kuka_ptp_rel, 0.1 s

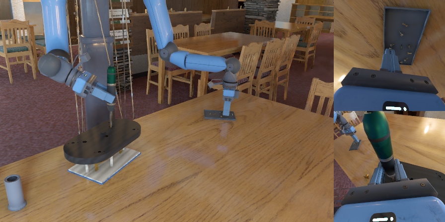R joints 11 2 105 60 -86 111, 518 -107 216, 37 80 -46, 91 -42 0, 30. L joints 37 11 81 2 -92 14, 422 469 30, 2 -3 -100, -78 62 -4, 2. Torso joints 724. Base. Camera 1478 -372 573, -83 41 -38, 43 90 3

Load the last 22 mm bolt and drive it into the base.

R: PTP_REL {A1 -0.04, A2 0.02, A3 0.48, A4 -0.06, A5 -0.22, A6 0.44}
R: GRIP(0.3)
L: PTP_REL {A1 -1.06, A2 -0.73, A3 1.86, A4 3.07, A5 -1.73, A6 1.69}
L: GRIP(0.4)
